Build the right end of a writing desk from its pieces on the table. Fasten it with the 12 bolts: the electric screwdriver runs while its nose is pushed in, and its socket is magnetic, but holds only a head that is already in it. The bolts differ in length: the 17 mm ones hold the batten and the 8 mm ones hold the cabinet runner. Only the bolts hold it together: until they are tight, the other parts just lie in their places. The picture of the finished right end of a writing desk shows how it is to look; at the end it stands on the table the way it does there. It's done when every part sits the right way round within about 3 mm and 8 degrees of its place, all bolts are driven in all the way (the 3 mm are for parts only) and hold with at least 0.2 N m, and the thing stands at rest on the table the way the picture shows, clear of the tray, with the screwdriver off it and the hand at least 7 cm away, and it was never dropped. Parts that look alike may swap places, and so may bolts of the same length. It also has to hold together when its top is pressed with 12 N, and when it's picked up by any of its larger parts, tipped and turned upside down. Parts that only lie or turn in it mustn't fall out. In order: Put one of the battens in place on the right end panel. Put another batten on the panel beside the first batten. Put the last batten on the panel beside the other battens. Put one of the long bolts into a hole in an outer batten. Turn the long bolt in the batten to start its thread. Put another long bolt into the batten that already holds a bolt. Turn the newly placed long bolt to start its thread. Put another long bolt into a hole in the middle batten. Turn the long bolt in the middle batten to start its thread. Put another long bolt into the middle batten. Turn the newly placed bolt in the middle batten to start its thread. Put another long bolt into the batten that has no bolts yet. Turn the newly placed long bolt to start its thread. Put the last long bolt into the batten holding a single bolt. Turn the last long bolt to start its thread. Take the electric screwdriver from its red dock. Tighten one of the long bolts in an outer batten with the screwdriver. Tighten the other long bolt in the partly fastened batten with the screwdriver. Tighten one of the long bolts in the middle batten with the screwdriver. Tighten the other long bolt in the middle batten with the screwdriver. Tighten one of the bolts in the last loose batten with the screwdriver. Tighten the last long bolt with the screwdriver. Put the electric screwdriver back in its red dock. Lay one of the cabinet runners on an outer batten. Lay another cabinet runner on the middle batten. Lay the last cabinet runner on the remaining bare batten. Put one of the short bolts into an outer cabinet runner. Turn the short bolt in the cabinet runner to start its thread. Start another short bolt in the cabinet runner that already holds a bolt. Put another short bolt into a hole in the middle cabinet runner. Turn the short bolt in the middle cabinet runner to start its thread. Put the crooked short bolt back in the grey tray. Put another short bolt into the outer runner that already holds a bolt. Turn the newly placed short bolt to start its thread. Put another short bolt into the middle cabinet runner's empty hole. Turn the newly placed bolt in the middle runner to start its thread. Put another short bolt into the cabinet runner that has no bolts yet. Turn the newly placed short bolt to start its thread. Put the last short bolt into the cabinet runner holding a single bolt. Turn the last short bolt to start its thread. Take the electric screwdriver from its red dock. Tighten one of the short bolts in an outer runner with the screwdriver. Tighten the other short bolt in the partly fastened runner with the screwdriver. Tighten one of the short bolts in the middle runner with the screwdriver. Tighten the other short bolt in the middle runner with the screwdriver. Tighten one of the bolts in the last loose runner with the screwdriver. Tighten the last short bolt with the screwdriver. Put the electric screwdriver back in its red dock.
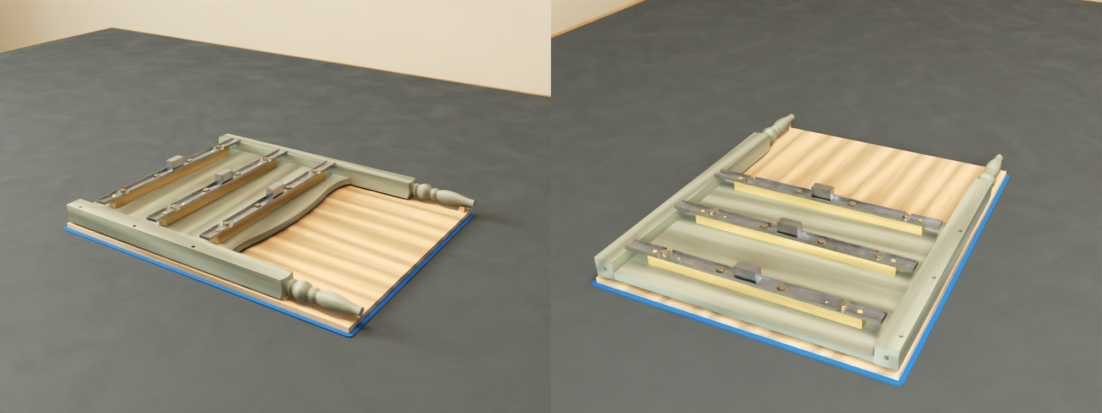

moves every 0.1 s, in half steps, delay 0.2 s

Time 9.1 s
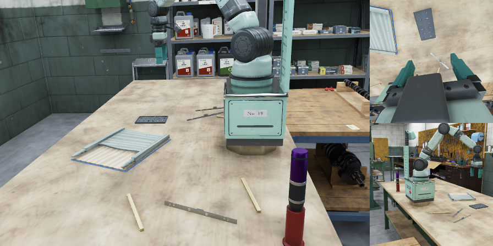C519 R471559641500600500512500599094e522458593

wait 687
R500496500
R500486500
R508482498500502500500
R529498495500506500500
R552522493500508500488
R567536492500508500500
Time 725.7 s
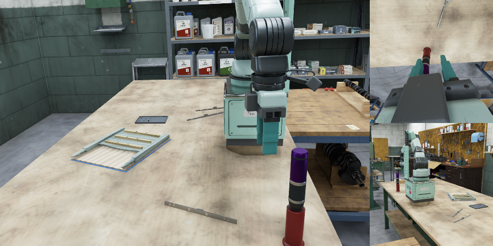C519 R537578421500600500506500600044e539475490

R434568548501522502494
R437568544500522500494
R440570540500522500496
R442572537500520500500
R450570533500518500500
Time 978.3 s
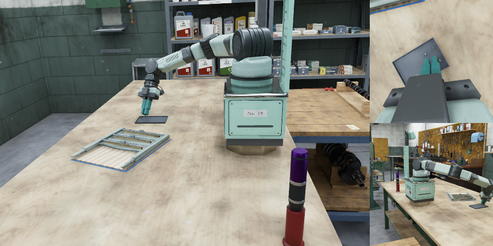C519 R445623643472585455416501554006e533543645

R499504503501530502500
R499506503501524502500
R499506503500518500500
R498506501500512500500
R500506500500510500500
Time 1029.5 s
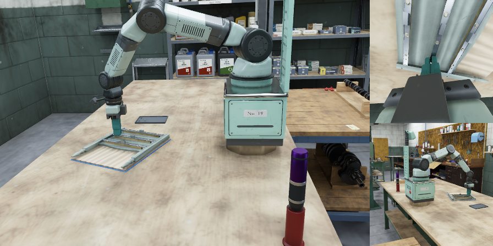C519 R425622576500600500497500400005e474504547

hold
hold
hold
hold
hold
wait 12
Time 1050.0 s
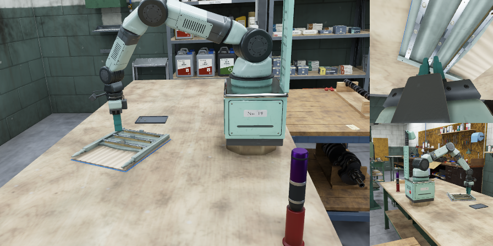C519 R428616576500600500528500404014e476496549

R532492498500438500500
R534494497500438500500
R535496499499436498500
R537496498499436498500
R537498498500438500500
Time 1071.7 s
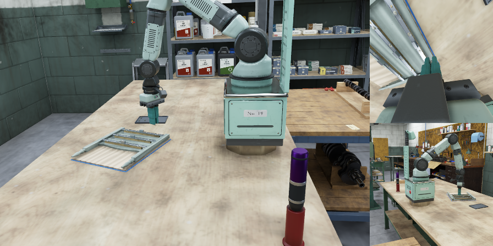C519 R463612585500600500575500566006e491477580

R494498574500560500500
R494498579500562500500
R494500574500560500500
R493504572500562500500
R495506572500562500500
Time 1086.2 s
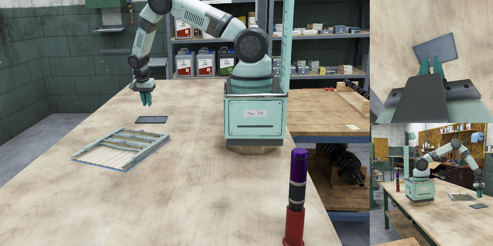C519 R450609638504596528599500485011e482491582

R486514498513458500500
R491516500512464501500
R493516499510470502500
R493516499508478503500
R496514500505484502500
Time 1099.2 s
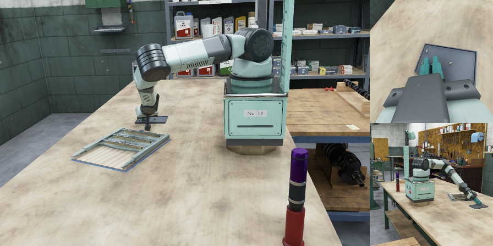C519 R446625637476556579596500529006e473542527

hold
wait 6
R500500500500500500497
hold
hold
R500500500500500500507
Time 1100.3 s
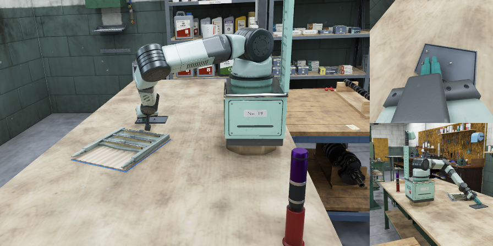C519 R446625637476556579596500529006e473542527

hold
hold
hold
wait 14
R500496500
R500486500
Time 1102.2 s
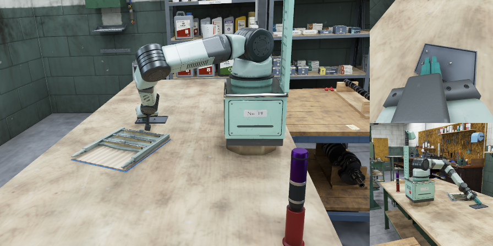C519 R446625637476556579596500529006e473542527

R501474497496500500500e496464506
R501464493484496494500
R504458485471492490500
R508458471460486486500
R513460458452480483500
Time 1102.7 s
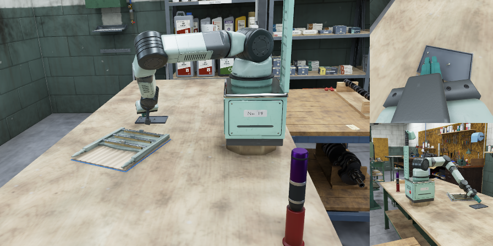C519 R447618635476565572595499532006e471524535

R515466444450474480500
R515470435451468477500
R515474430454462474500
R515478430460456473500
R515484430465452475500
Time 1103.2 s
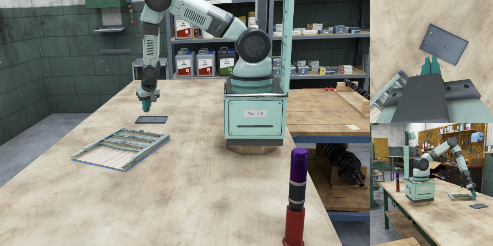C519 R451610620480593532583499555006e485482573

R517490430469448473500
R517496430475446472500
R515500430481444474500
R514504433486442476500
R513504436489440478500
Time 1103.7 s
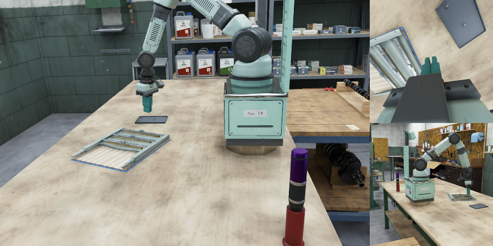C519 R456607601497600503548499588006e498478595

R515506439493440481500
R517508443496440482500
R515510448499438485500
R514510451500438487500
R514514451501436488500e476514474
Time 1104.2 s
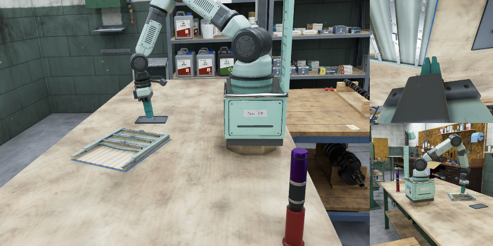C519 R460609586514599501493500600006e494482594

R512516456505438491500
R512518461504440494500
R510518466503444496500
R508520471501448497500
R507518477502454499500
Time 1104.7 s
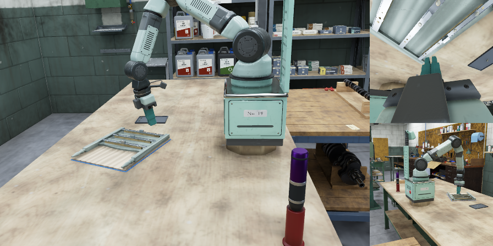C519 R463613575518598513440500580006e488484585

R505516482502460499500e487510482
R503516488502466499500
R499514494500476500500
R500510496500482500500
R501508497500486500500
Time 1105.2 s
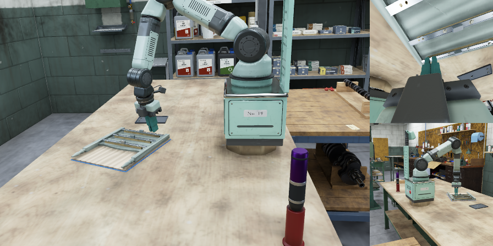C519 R464618570513597520415500553006e484487580

R500506500500488500500
R500506500500492500500
R500504500500496500500
R500502500500498500500
hold
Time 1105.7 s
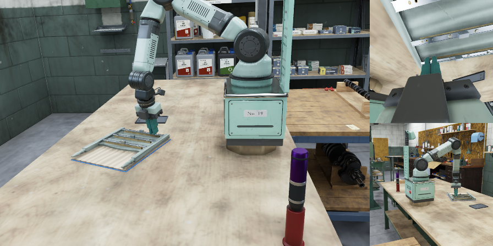C519 R464619570511597521411500546006e483488579

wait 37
R499500503
R498502505
R498504505
R500504504
R500504504
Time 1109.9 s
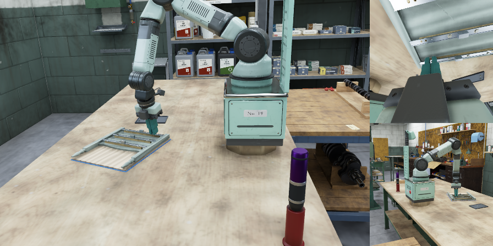C519 R464620571511597521411500546006e483488579

R499504503
hold
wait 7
R501502502
hold
R500502500
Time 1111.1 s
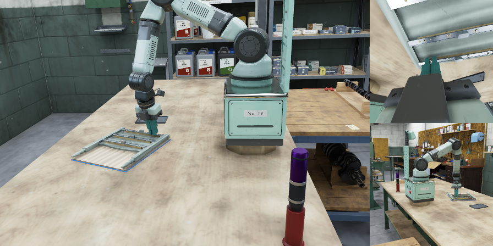C519 R464621571511597521411500546006e483489580

hold
R500502500
R500502500
R498504501
hold
R500500500
hold
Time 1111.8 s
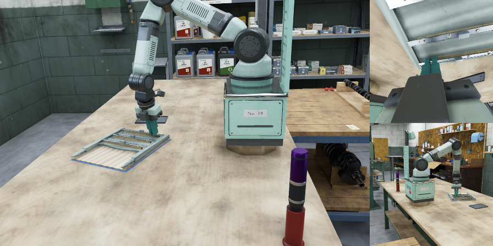C519 R464621572511597521411500546006e483489580

hold
hold
hold
hold
hold
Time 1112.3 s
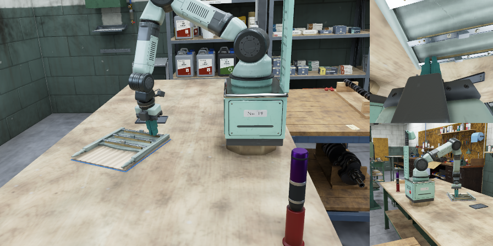C519 R464621572511597521411500546006e483489579

hold
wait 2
R504500498
R505498497
hold
R502500499
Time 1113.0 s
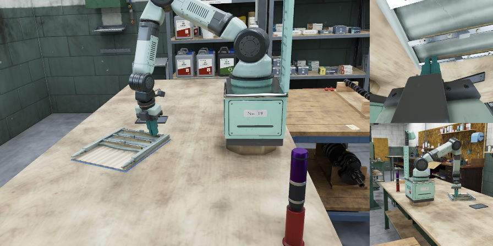C519 R464621571511597521411500546006e483489579

R502504499
hold
R501504502
hold
R500504500
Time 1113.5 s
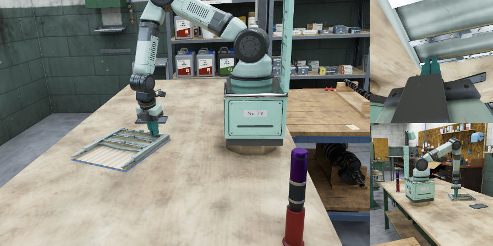C519 R465622571511597521411500546006e483489579

hold
R500502500
hold
R500502500
hold
R498504501
R500500500
hold
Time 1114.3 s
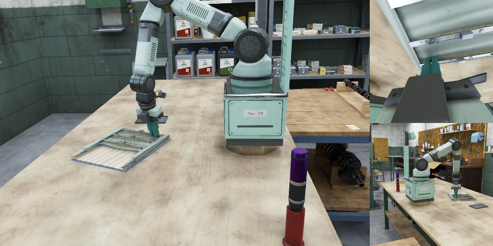C519 R465622571511597521411500546006e482490579

hold
hold
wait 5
R499500503500500500514
R499500503500500500509
hold
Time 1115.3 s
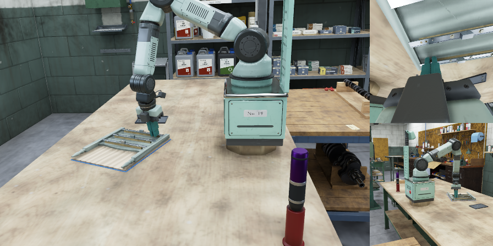C519 R465622571511597521411500546006e482490579

hold
hold
hold
hold
hold
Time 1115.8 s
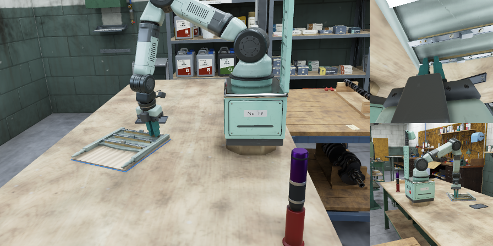C519 R465622571511597521411500546015e482490579

hold
hold
hold
hold
hold
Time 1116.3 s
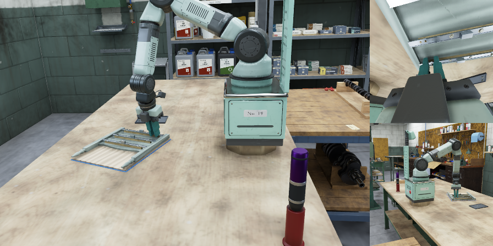C519 R465622571511597521411500546015e482490579

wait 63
R500496500
R500494500
R500490500
R502490499
R501492497498496501500
R499496498496492502500
R498498501494488501500
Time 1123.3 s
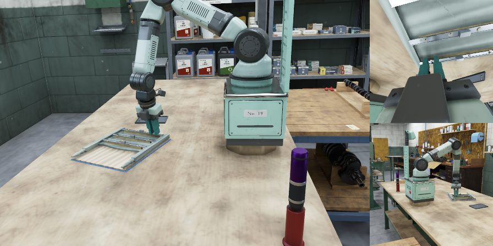C519 R465620571511597521411500546015e483488579

R500498500492484502500
R499498498488480503500
R499500498487476504503
R500500500487474504500
R500498500487474504500
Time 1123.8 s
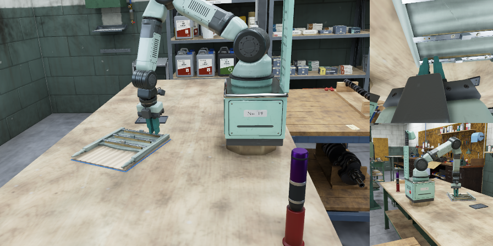C519 R465620571506599513405501530015e486486584

R500498500488478503496
R499498503490480503500
R499500503492482502500
R501500502492486502506
R502498504494490501514
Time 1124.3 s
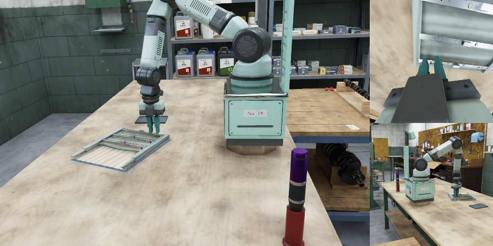C519 R464619571501600504401501511013e489486591

R503498505496492502500
R504498509
R507498510498498501497
R505498511500500500494
R502498508
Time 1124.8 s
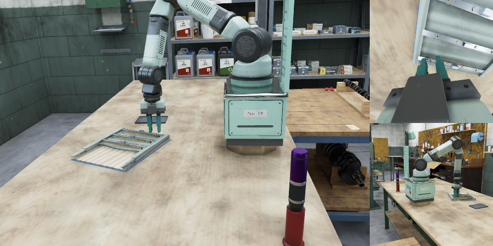C519 R465619573500600500400500503028e491486595

R502500504500500500494
R501500502
hold
hold
hold
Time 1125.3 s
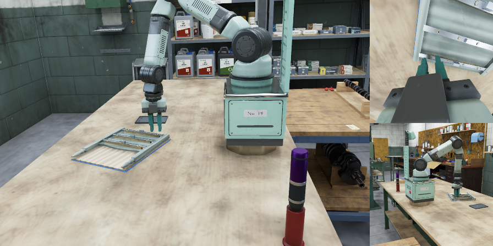C519 R466619574500600500400500503016e492486596

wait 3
R500500500500500500503
hold
hold
R500500500500500500495
hold
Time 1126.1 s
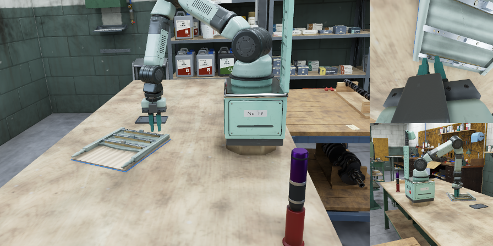C519 R466619574500600500400500503018e492486596

hold
R500500500500500500505
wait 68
R500506500
R502510499
R502510499
R500508500
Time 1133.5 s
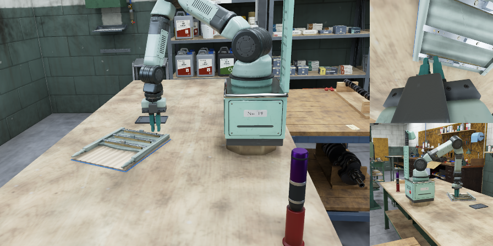C519 R466620574500600500400500503013e491486595

R498508501
hold
R500504500
hold
hold
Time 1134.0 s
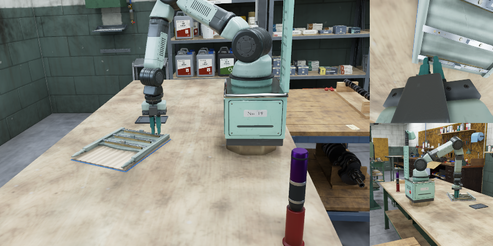C519 R466622574500600500400500503013e490488595

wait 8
R501502502
hold
R500500500
hold
hold
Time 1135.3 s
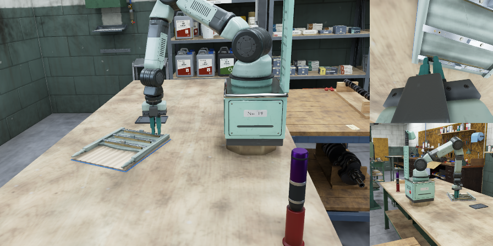C519 R466622574500600500400500503013e490488595

hold
hold
hold
hold
R501502497
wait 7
R500500500500500500497
hold
R500500500500500500497
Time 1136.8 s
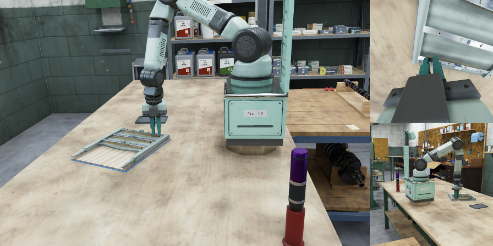C519 R466622574500600500400500503010e489488594

hold
R500500500500500500497
hold
hold
R500500500500500500507
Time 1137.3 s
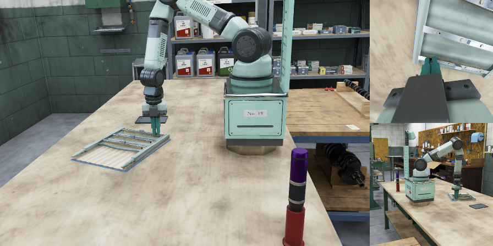C519 R466622574500600500400500503006e489488594

hold
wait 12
R501498502
hold
hold
R498498501
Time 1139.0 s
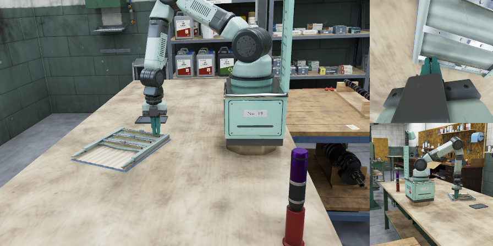C519 R466622574500600500400500503006e490488594

hold
R499498503
R500498504
hold
R502498504
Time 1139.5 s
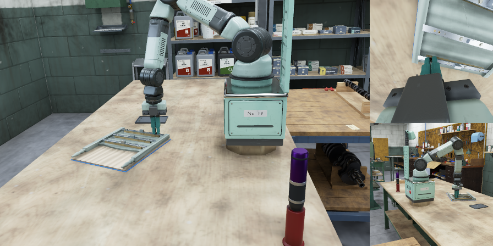C519 R466621574500600500400500503006e490487595

R502496504
hold
hold
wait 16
R500492500
R498482501499502498500
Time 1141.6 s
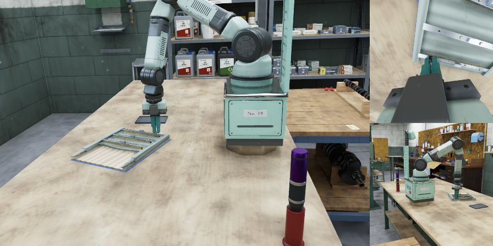C519 R466621575500600500400500503006e491487595

R496472515499510498500
R492466535500520500500
R485468556500530500500
R479476575500534500500
R477486589500534500500e539510557
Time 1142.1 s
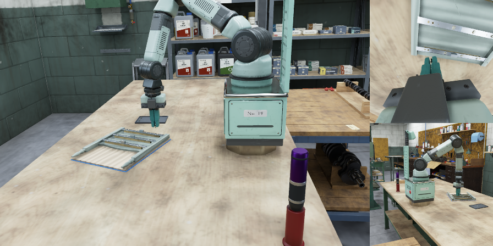C519 R464614582500600500401500517006e497483601

R476490601500536500500
R474496602500536500500
R469500602500536500500
R469506597500536500500
R471512596503534501500
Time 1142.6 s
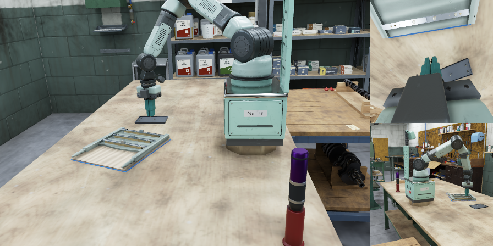C519 R457611608501600499412501548006e506488616

R474518593503532501500
R476522587500532500500
R480524572500528500500e500548527
R483528557503524501500
R487528542503520501500
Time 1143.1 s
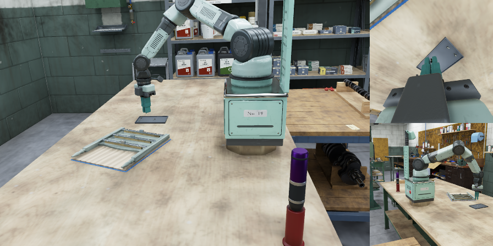C519 R449617633501600499432501574006e507500624

R492526529500516500500
R496524520500512500500
R497520512500508500500
R496516506500506500500
R497512504501504502500
